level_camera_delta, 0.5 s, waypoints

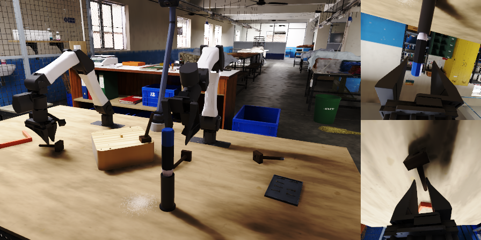R -560 422 1010, -11 99 8, -33 4 -94, 26. L -7 274 676, -30 44 -85, 94 0 -33, 58. Camera 1220, 0 30 95, 100 -2 0

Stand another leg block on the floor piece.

R478485505502501465500 L500500500
